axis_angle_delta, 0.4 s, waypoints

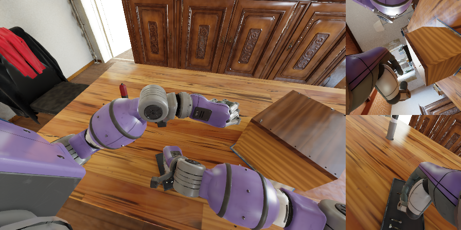R 334 170 29, -8 19 -98, 81 59 5, 0, tips 18 36 105, 19 50 107, 6 43 69, -10 41 61. L 487 38 277, 92 -30 -23, 31 95 0, 8, tips 17 -30 106, 18 -64 107, 6 -43 75, -10 -40 66. Base. Head 29 47. Camera 155 39 555, 59 33 -73, 49 -87 0

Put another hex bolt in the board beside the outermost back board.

right position: 0.0 0.0 1.1; rotation: -0.67 0.49 0.56 0.1; thumb: 0.0 0.1 0.0; index: 0.0 -0.1 -0.1; middle: 0.0 0.0 0.1; ring: 0.0 0.0 0.2
left position: 0.0 0.0 0.0; gripper: 0.8; thumb: 0.0 0.0 0.0; index: -0.1 0.1 0.0; middle: 0.0 0.0 0.0; ring: 0.0 0.0 0.0
base: 0.0 0.0 0.0
